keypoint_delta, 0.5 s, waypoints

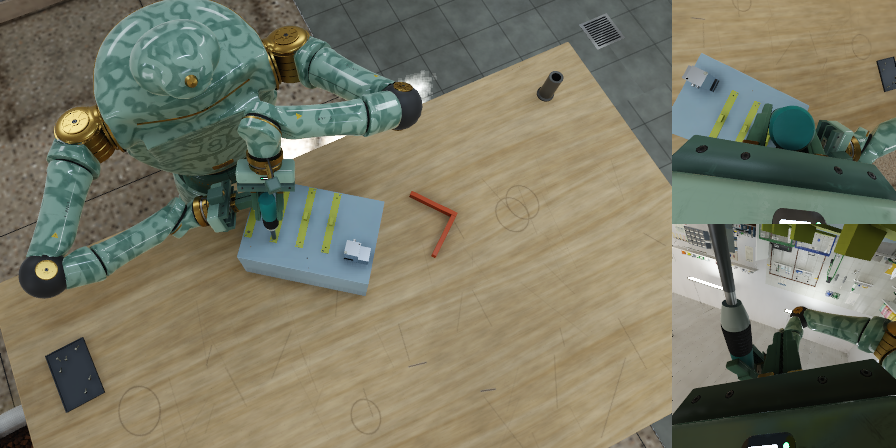R -160 1138 447, 96 -24 17, -6 39 92, 2. L -140 1086 387, -2 86 -51, -100 -4 -2, 33. Base. Camera 1384, 0 95 32, 100 0 0

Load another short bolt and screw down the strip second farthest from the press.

R500501499501501505501498497 L501501500531503501467500500 B500499500
